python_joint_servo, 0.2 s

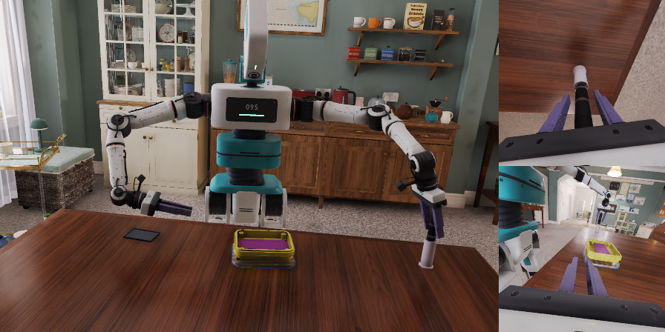R joints 55 69 -103 82 -4 69 -136, 350 -228 114, -1 98 -21, 100 1 0, 20. L joints 96 54 -123 51 -90 72 -85, 514 627 141, -4 33 -94, -99 -10 1, 58. Torso joints 404. Base. Camera 1744 -77 718, -96 5 -29, 4 100 4
right.servo_j([0.960, 1.206, -1.801, 1.425, -0.072, 1.209, -2.371])
right.gripper.move(0.020)
left.servo_j([1.673, 0.948, -2.143, 0.891, -1.565, 1.251, -1.490])
left.gripper.move(0.058)
torso.move(0.404)
base.move(0.000, 0.000, 0.000)

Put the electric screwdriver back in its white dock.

right.servo_j([0.960, 1.207, -1.801, 1.425, -0.072, 1.209, -2.372])
left.servo_j([1.728, 0.966, -2.144, 0.949, -1.585, 1.297, -1.463])
